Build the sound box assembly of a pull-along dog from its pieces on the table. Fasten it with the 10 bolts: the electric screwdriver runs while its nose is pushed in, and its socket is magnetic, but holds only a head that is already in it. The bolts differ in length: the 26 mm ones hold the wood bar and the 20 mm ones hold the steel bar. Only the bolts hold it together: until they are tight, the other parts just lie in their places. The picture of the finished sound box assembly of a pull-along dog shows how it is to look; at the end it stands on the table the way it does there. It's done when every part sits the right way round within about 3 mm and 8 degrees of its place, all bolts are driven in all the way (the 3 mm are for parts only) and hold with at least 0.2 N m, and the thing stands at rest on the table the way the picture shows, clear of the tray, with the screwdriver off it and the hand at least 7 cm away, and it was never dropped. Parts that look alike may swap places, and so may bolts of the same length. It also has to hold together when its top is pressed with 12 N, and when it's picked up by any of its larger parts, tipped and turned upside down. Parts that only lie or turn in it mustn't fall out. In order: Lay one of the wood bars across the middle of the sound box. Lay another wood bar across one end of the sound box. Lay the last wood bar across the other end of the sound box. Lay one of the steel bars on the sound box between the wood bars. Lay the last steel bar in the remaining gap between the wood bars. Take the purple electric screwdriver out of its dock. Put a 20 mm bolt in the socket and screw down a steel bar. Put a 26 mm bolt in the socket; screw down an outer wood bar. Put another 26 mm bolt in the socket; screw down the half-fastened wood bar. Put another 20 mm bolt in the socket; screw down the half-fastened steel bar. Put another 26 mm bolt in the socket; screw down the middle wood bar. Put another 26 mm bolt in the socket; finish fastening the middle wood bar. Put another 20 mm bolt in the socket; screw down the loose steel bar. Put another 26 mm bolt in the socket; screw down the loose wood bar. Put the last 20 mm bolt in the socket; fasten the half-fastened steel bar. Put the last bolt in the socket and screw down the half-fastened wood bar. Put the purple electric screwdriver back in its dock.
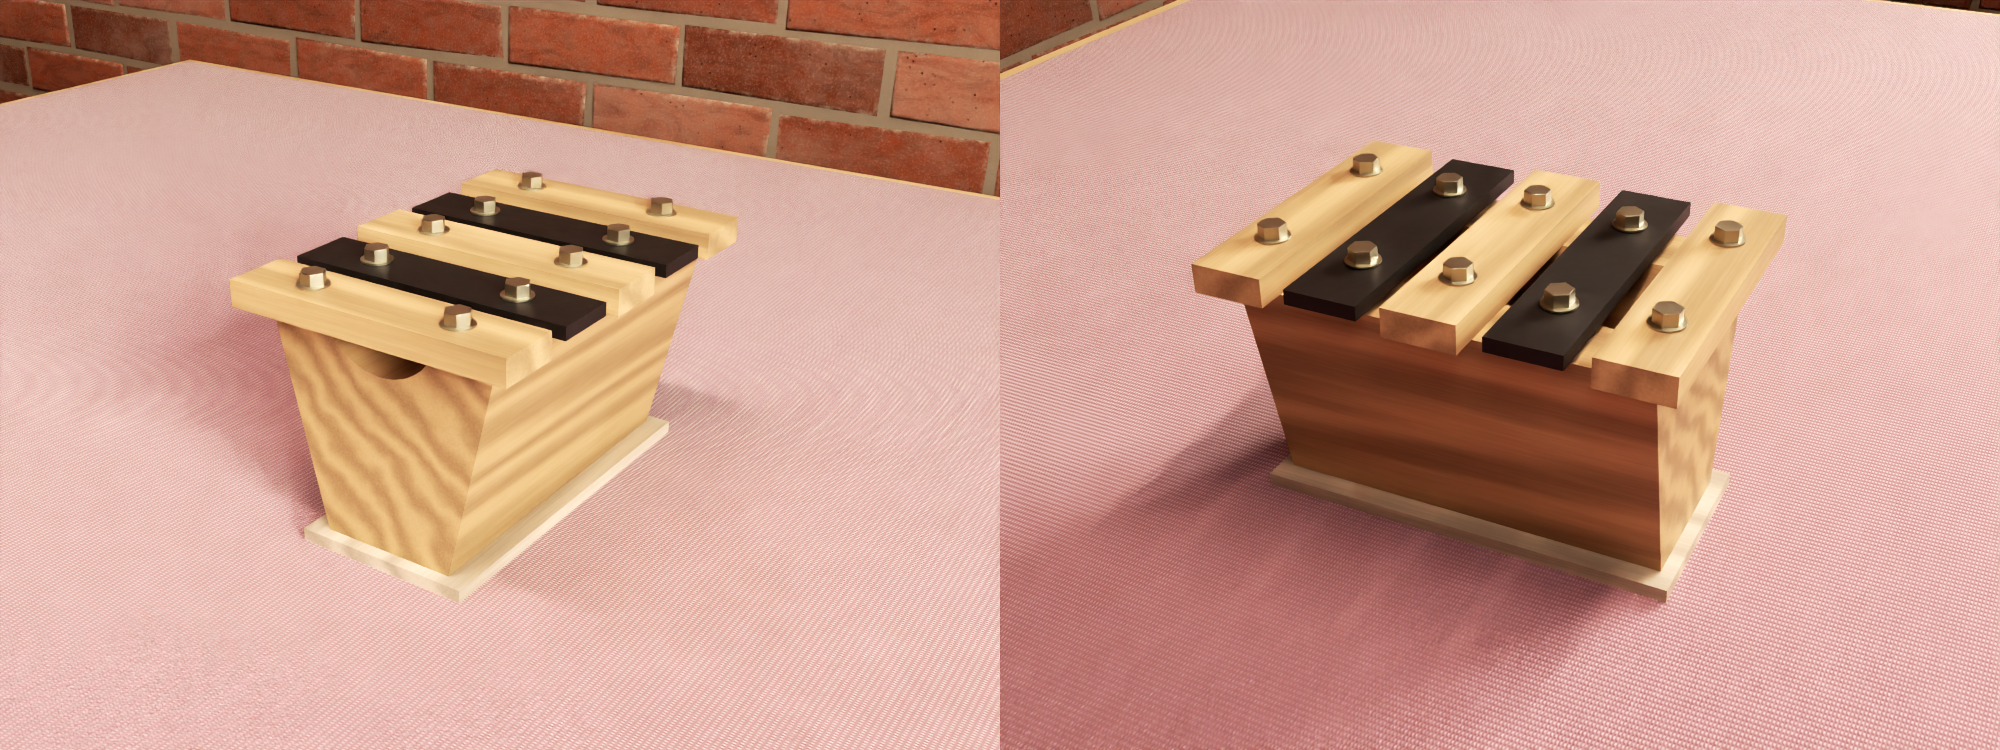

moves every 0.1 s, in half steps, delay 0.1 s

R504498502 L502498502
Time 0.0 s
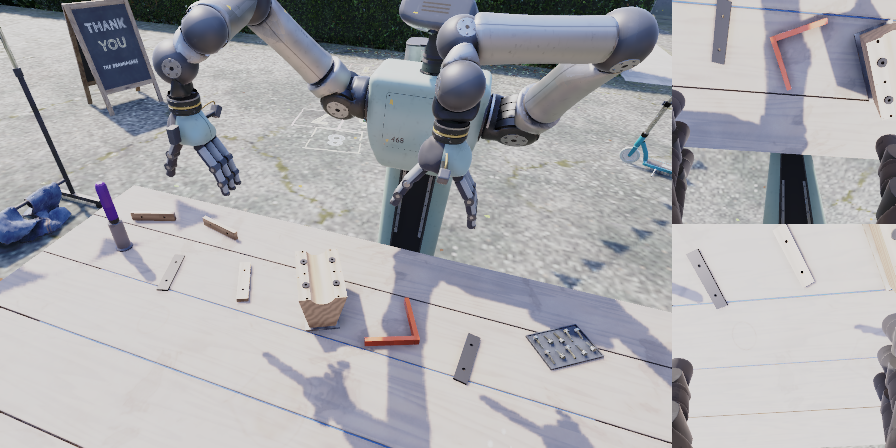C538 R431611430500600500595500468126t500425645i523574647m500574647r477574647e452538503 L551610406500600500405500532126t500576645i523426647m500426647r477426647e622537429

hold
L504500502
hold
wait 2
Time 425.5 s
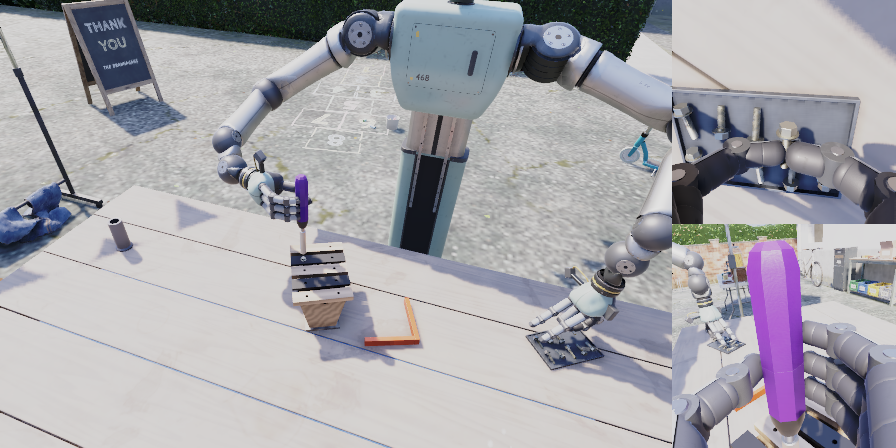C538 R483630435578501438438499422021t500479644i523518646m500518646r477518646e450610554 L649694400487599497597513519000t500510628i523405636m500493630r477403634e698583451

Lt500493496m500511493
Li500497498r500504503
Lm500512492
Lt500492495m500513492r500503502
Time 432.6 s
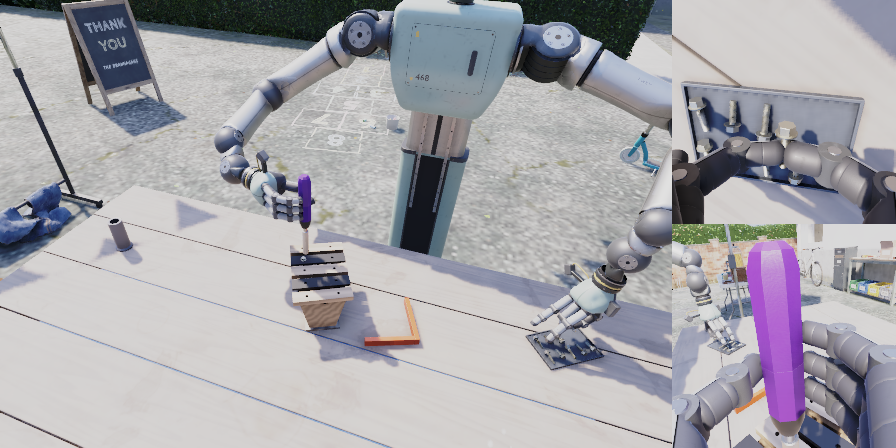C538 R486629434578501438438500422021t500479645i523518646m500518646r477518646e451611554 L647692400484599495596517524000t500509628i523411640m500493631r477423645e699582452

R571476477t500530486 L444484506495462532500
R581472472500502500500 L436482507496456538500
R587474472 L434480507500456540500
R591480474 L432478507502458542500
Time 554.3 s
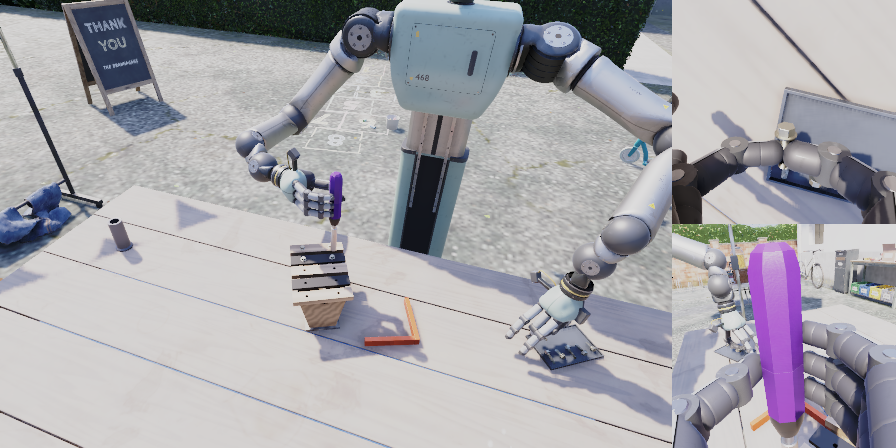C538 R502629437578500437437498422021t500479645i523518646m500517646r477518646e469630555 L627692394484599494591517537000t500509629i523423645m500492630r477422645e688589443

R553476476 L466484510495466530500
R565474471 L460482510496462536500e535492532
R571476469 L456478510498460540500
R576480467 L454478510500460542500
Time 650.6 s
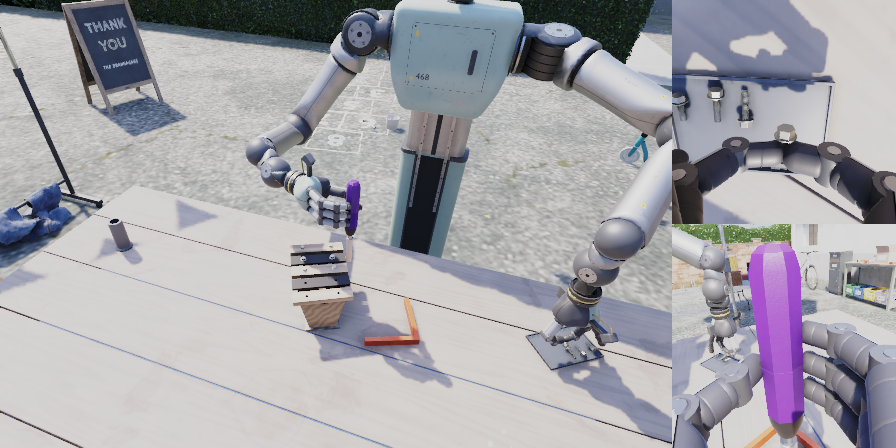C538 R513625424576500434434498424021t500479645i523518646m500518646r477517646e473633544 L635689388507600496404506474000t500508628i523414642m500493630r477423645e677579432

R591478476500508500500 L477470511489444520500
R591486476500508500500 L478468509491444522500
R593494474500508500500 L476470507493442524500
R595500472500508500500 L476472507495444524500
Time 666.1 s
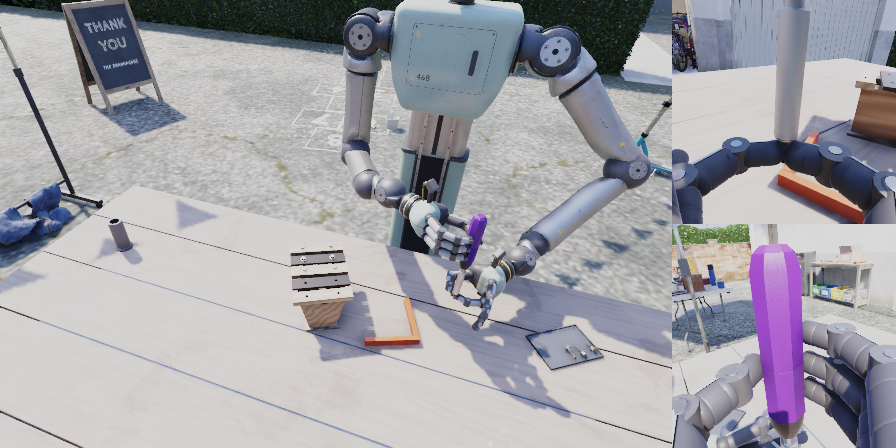C538 R573632405561500421421499439021t500479644i523518646m500518646r477518646e519648536 L573671404415500447447502585000t500510629i523414642m500492631r477423645e686619467

Rr500482493 Lt500501499m500499499
Lt500503500m500497500
Lt500508500i500495497m500493500r500493497
Li500491494m500493500r500484491
Lt500505500r500483491
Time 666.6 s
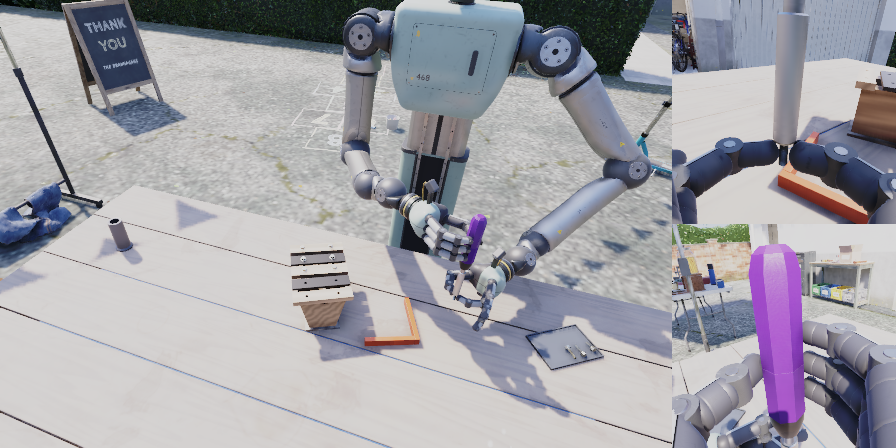C538 R573632405561500421421498439021t500479644i523518646m500518646r477518646e519648536 L573671404415501447447502585009t500514629i523412640m500488630r477419644e686619467

Li500495496m500498500r500485490
Li500495496r500489492
Lr500493494
Li500494496r500496496
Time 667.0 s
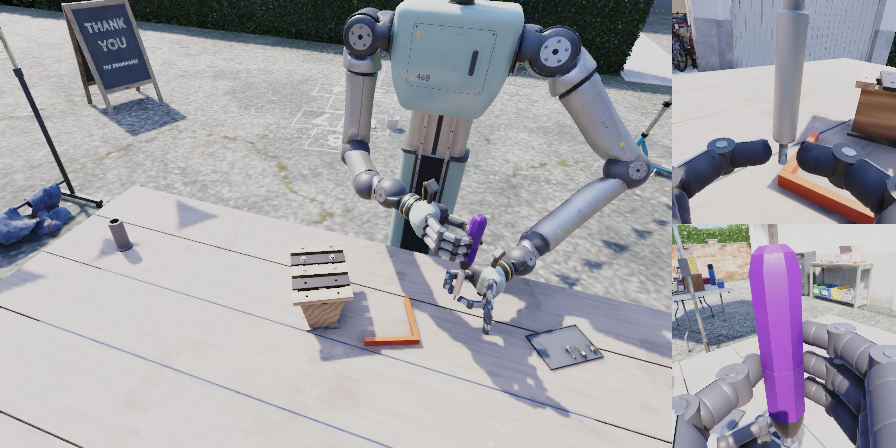C538 R573632405561500421421498439021t500479644i523518646m500518646r477518646e519648536 L573671404415501447447502585015t500517628i523406636m500485630r477400632e686619467

hold
L502498504i500495496
L504498506i500495495r500498498
L510496508
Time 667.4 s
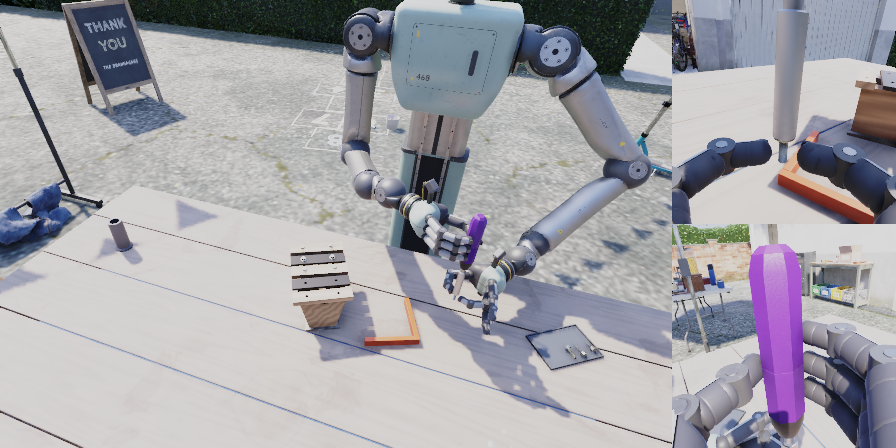C538 R573632405561500421421498439021t500479644i523518646m500518646r477518646e519648536 L574671404415501447447502585015t500518628i523400632m500485630r477402633e686619467

R496496504 L515496513498500498500t500499500m500501500r500495495
R488496503498498500500 L525498515494500492500t500495500m500504500
R474496507498496500500 L531502517489500485500m500505500
R447494512500494500500 L533502513477502473500t500498500m500501500
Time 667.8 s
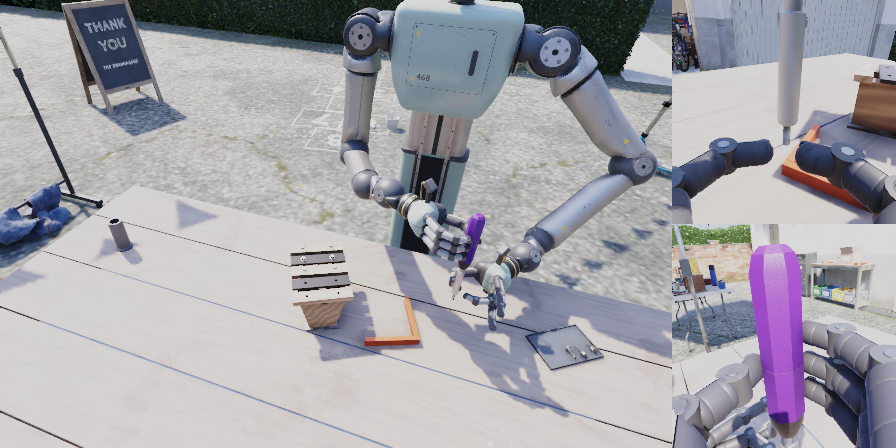C538 R571632406561500421421498439021t500479644i523518646m500518646r477518646e518648536 L578671406415503447447506585011t500515629i523398629m500487630r477402634e689617468

R423488517500492498500 L532504507468504461500t500497498i500500501m500505497r500496497
R403486518500490498500 L532506499458508450500t500493496i500502502m500512493r500499499
R393486519500490500500 L532508495454510444500t500490494i500506505m500517490r500503502
R389486519498490500500 L532508491453512442500i500506505m500513493r500507505
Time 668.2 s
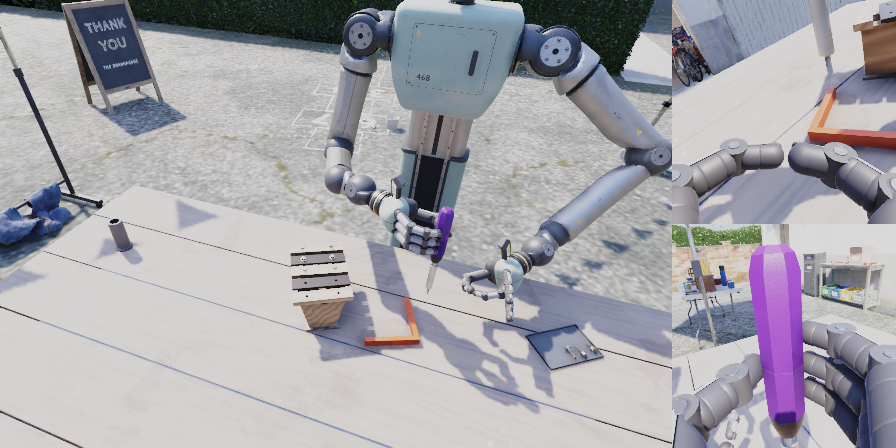C538 R554630409566499425425499434021t500479644i523518646m500518646r477518646e506647536 L586673407416516448459544580000t500510626i523399630m500495626r477401632e695609467

R391490519498488500500 L532508491453516442500t500503503i500497498m500494505r500495496e519452481
R387488521500488500500 L534508492455520440500t500503503
R387486521500490500500 L534506492455522440500m500494504
R389486519500490500500 L534506494455526442500
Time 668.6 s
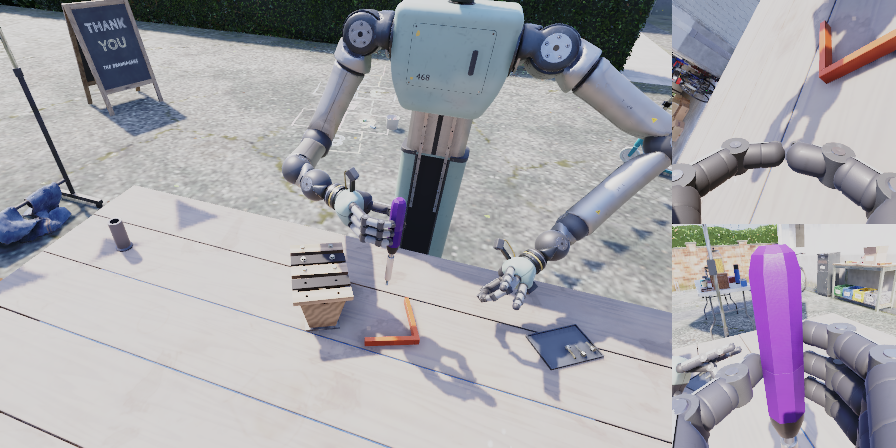C538 R530628413572499431431499428021t500479644i523518646m500518646r477518646e488641536 L593676405421534449496580560002t500511628i523398630m500492630r477399630e700599463

R399488518500490500500 L532506495458530444500
R411492514500490500500 L532508493460532444500
R428500509498492500500 L532506493460536444500
R450506506 L532506491460540444500
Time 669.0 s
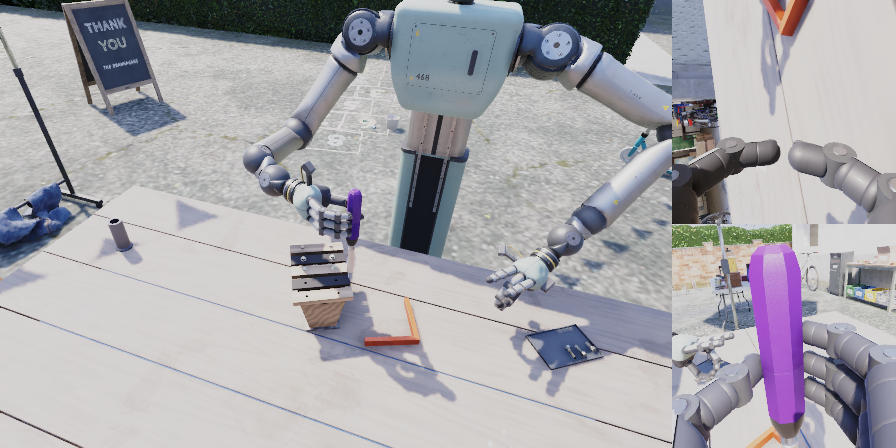C538 R509626416577499436436498423021t500479644i523518646m500518646r477518646e474633535 L600678403428551453542586528004t500512628i523397629m500490631r477397629e703591462

R472510507500498500500 L532508491462542446500
R490506506 L532508493466544448500
R498504504 L532506495468546449500
L532506493470548451500
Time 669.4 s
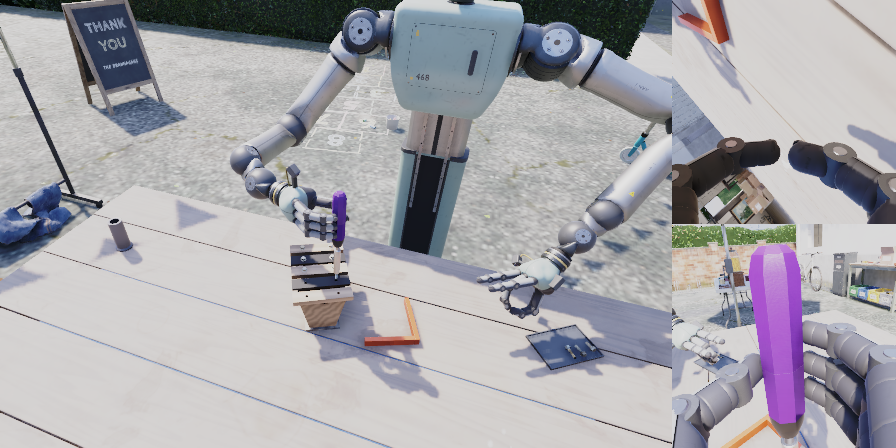C538 R504628417578499437437498422021t500479644i523518646m500518646r477518646e469630534 L608680401437566459576564486004t500512628i523397629m500490631r477397629e705585461

L530506491470550451500
L528506491472554451500
L528508493476556453500e489488477
L528508491478558455500
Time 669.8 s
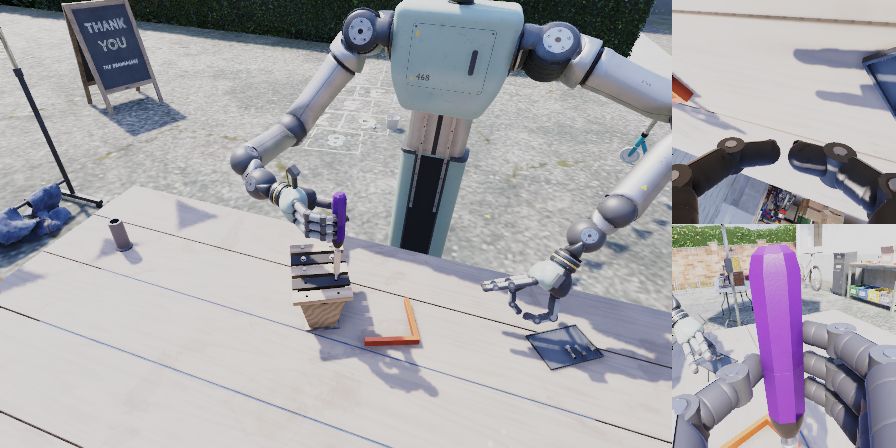C538 R504629417578499437437498422021t500479644i523518646m500518646r477518646e469630534 L615682399449579465579527445004t500512628i523397629m500490631r477397629e704582459

L530506491482560457500
L530508491484562457500
L530508491484564457500
L532510493488566459500
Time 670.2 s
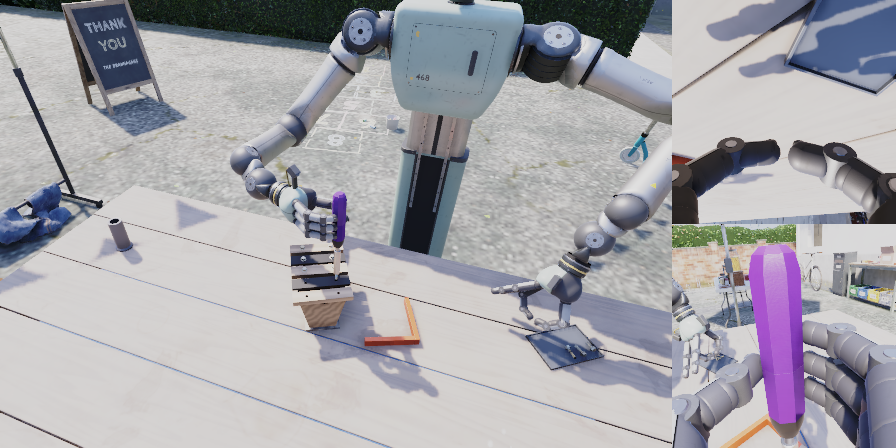C538 R504629417578499437437498422021t500479644i523518646m500518646r477518646e469630534 L621685397462589474549495413004t500512628i523397629m500490631r477397629e702580454

L534508494492566462500
L532506493494568464500
L530506493496568466500
L530508493499570468500
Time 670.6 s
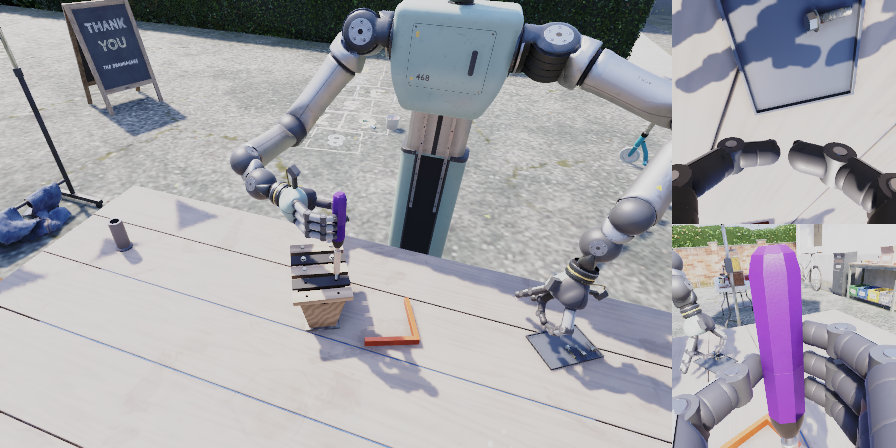C538 R504629417578499437437498422021t500479644i523518646m500518646r477518646e469630534 L629687395477596483496482402004t500512628i523397629m500490631r477397629e697580449

L532510491503570470500e462496460
L533510489505572470500
L531508489505570472500
L530508491509570474500
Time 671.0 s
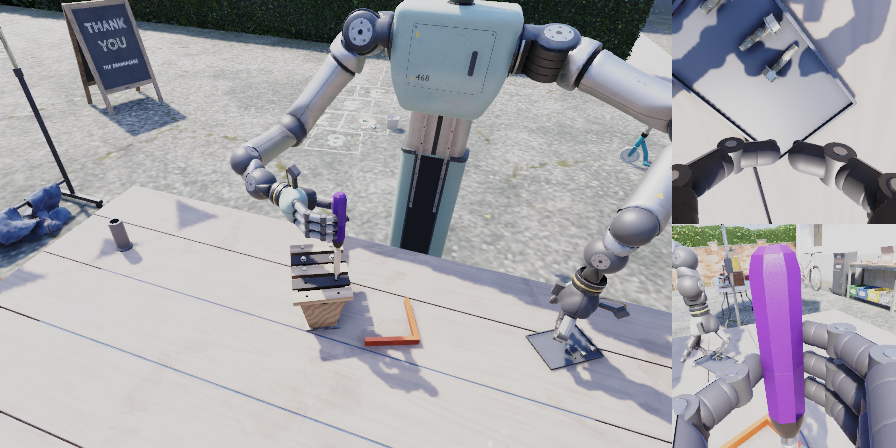C538 R504629417578499437437498422021t500479644i523518646m500518646r477518646e469631534 L636689393493600494443491419004t500512628i523397629m500490631r477397629e690580441

L530510493513568477500
L528514493513564481500
L524516495513554485500
L516518499509538488500
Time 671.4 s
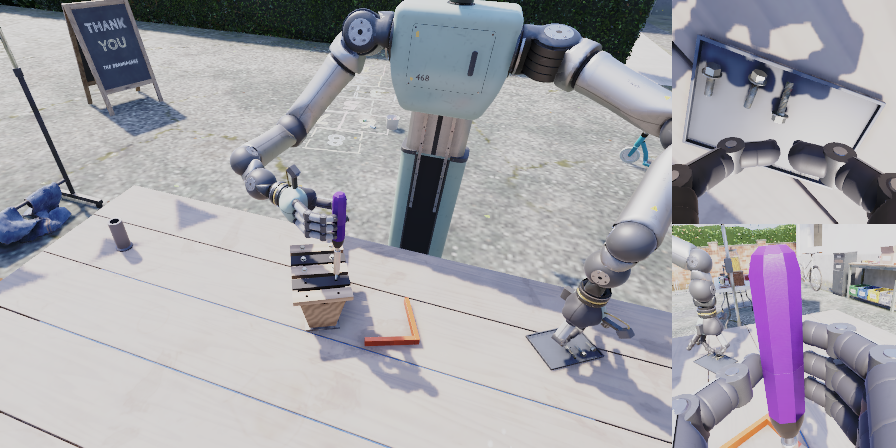C538 R504629417578499437437498422021t500479644i523518646m500518646r477518646e469631534 L643692391508600502411508455004t500512628i523397629m500490631r477397629e681580435

L508518500504522492500
L506512502502510496500
L502506504
hold
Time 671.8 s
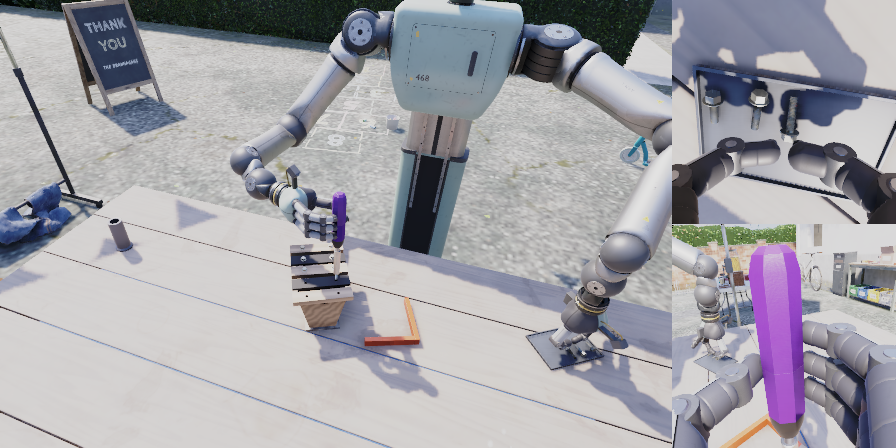C538 R504629417578499437437498422021t500479644i523518646m500518646r477518646e469631534 L645696391513599505406514470004t500512628i523397629m500490631r477397629e676581432

Rt500530485
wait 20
R500502504
R500508504
R500512504r500482492
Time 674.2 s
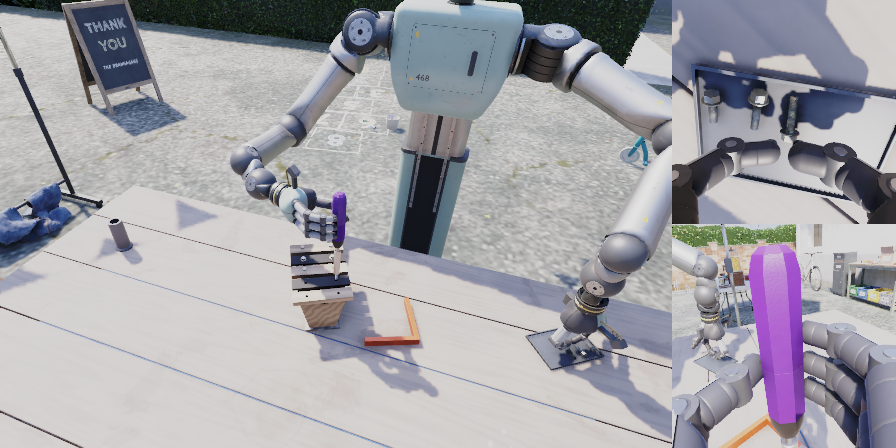C538 R504629417578499437437498422021t500479644i523518646m500518646r477518646e469631534 L645696391513599504406514470004t500512628i523397629m500490631r477397629e676582432

R500512504
R502512504
R502512502r500482493
R500512502
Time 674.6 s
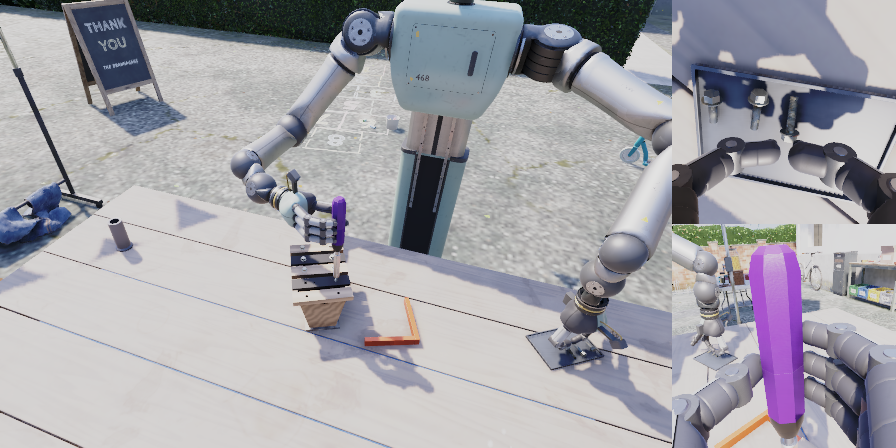C538 R504632417578499437437498422021t500479644i523518646m500518646r477518646e470631535 L645696391513599504406514470004t500512628i523397629m500490631r477397629e676582432

R500510502
R500512502
R500514504
hold
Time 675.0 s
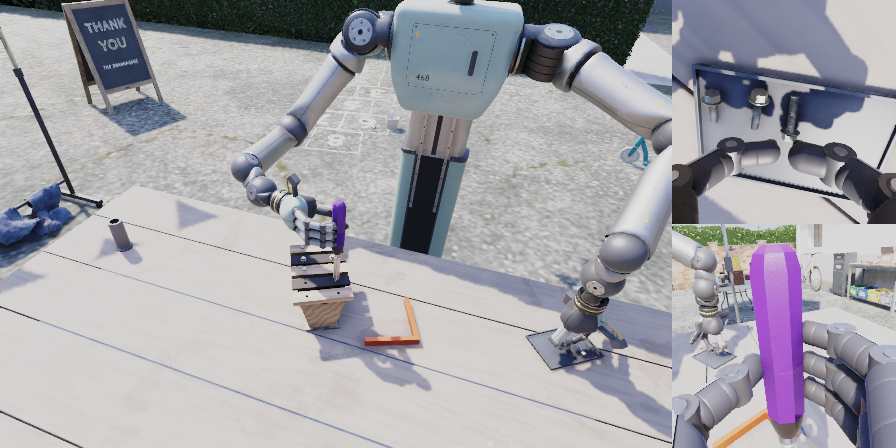C538 R504634417578499437437498422021t500479644i523518646m500518646r477517646e470631534 L645696391513599504406514470004t500512628i523397629m500490631r477397629e676582432

R502510502
hold
R502508504
R500510504
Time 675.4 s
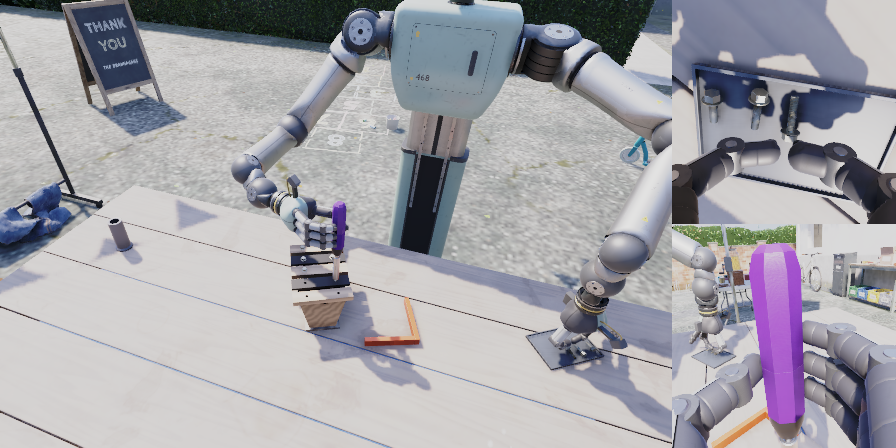C538 R504635417578498437437498422021t500479644i523518646m500518646r477518646e470631534 L645696391513599504406514470004t500512628i523397629m500490631r477397629e676582432

Rt500530486i500481492m500482493
Rr500481492
R500508502
R500508502
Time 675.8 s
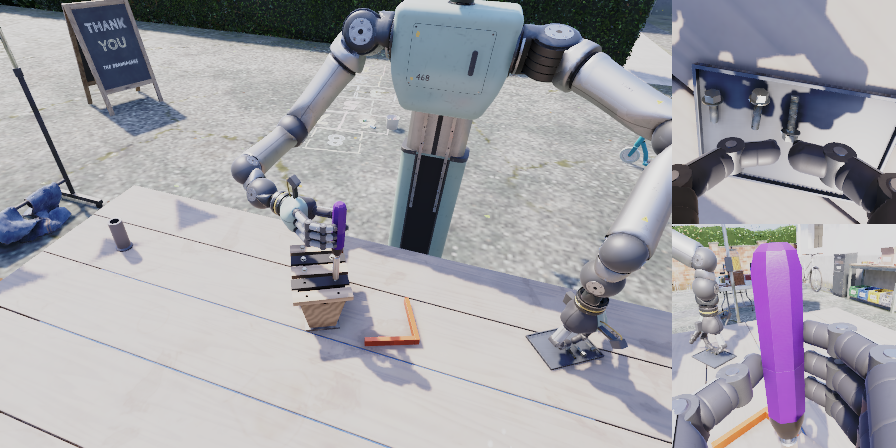C538 R504635417578498437437498422022t500479644i523519646m500518647r477518646e470631534 L645696391513599504406514470004t500512628i523397629m500490631r477397629e676582432

R502508504
Rr500482493
R500510504
hold
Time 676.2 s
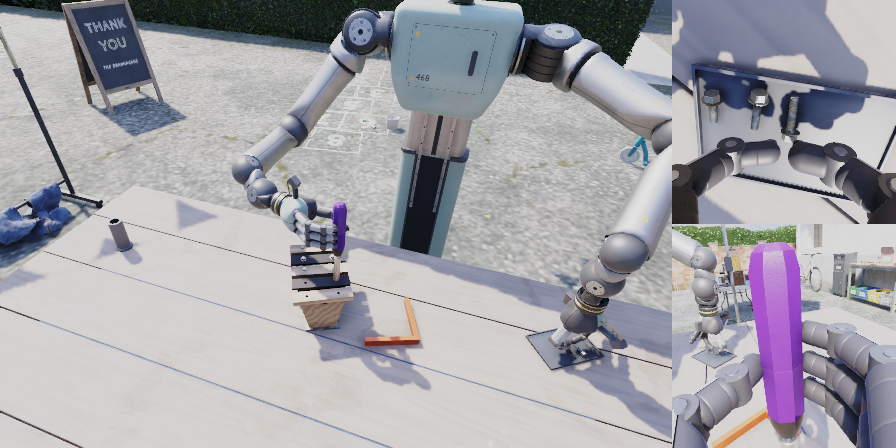C538 R504635417578498437437498422022t500479645i523518646m500518646r477518646e470631534 L645696391513599504406514470004t500512628i523397629m500490631r477397629e676582432

hold
hold
hold
R500508504
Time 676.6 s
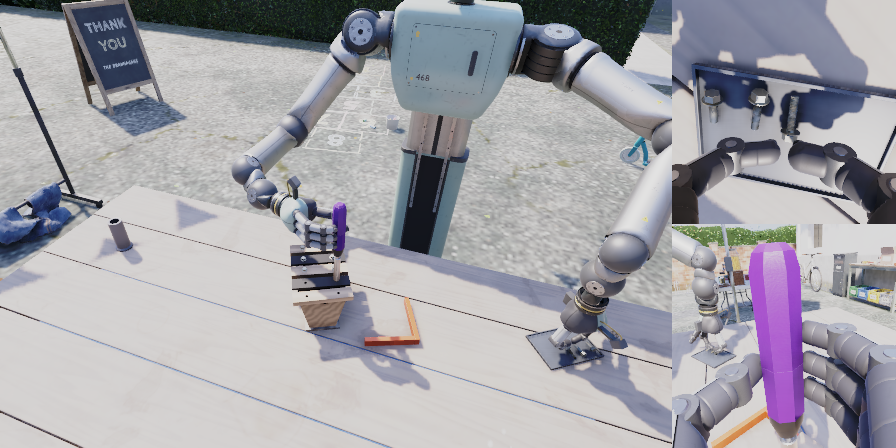C538 R504636417578498437437498422022t500479645i523518646m500518646r477518646e470631534 L645696391513599504406514470004t500512628i523397629m500490631r477397629e676582432

R500510504
hold
hold
R500508504
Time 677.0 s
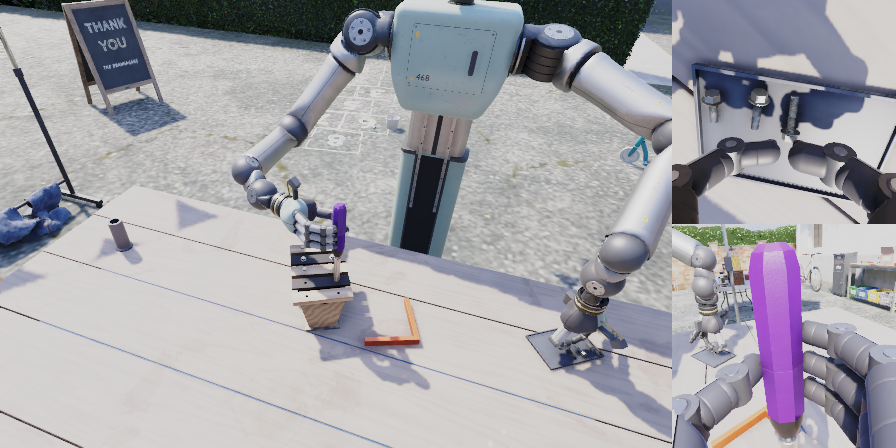C538 R504636417578498437437498422022t500479645i523518646m500518646r477518646e470631534 L645696391513599504406514470004t500512628i523397629m500490631r477397629e676582432

R500510504
hold
hold
hold
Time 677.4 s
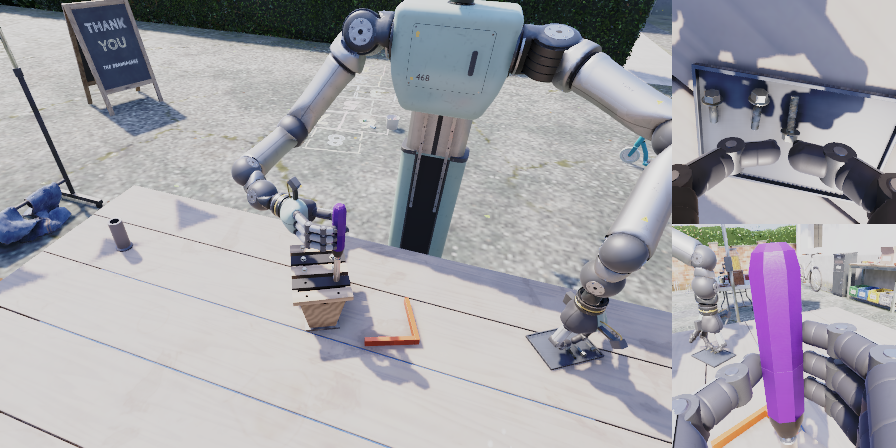C538 R504636417578498437437498422022t500479645i523518646m500518646r477518646e470631534 L645696391513599504406514470004t500512628i523397629m500490631r477397629e676582432

R500510504
hold
hold
hold
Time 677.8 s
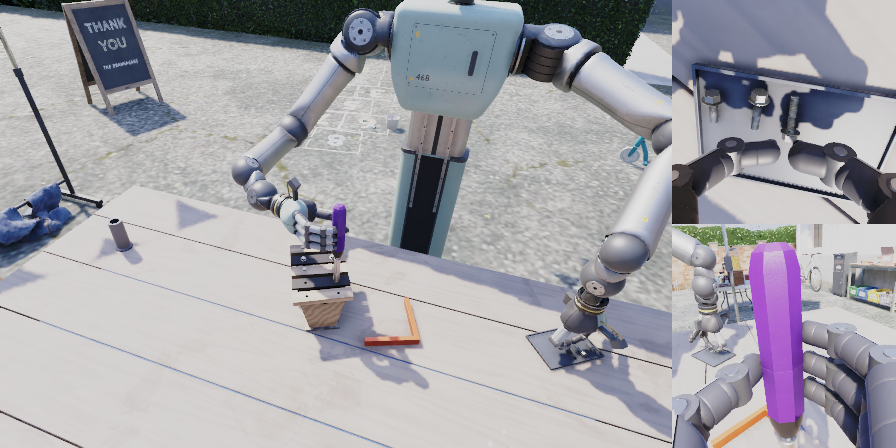C538 R504637417578498437437498422022t500479645i523518646m500518646r477518646e470631534 L645696391513599504406514470004t500512628i523397629m500490631r477397629e676582432

R500510504
hold
hold
Rt500529487i500479491m500480492
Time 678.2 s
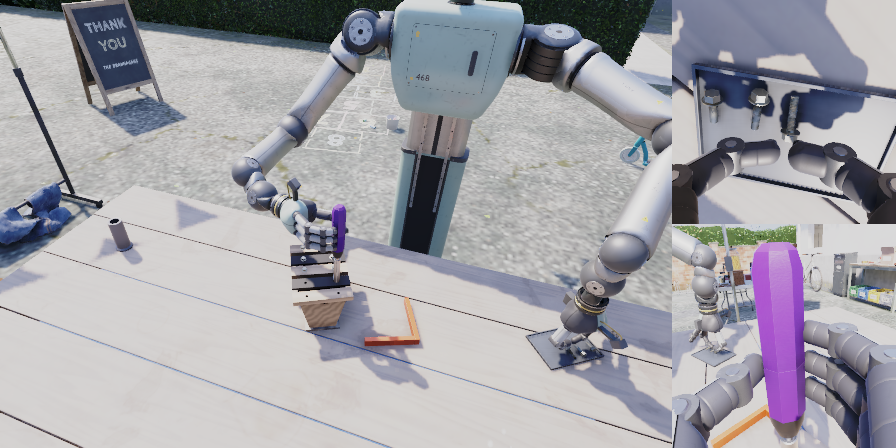C538 R504637417578498437437498422022t500480644i523520647m500519647r477519647e470631534 L645696391513599504406514470004t500512628i523397629m500490631r477397629e676582432

Rt500530486r500481492
Ri500481492
hold
Rm500482493r500482493
